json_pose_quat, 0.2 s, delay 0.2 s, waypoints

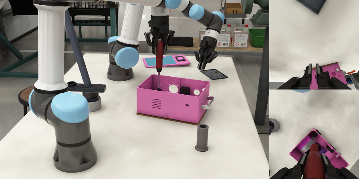R 305 75 263, -1 0 -100, 87 49 -1, 37. L 503 358 102, -26 -57 -78, 82 -56 12, 10. Camera 427 -1422 690, -14 91 -38, 99 15 -2
{"right": {"position": [0.305, 0.075, 0.263], "rotation": [0.002, -0.503, -0.864, 0.003], "gripper": 0.037}, "left": {"position": [0.503, 0.358, 0.102], "rotation": [0.204, 0.843, 0.425, -0.260], "gripper": 0.010}}

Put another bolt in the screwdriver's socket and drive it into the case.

{"right": {"position": [0.305, 0.075, 0.247], "rotation": [0.002, -0.503, -0.864, 0.002], "gripper": 0.027}, "left": {"position": [0.535, 0.413, 0.092], "rotation": [0.118, 0.900, 0.392, -0.151]}}
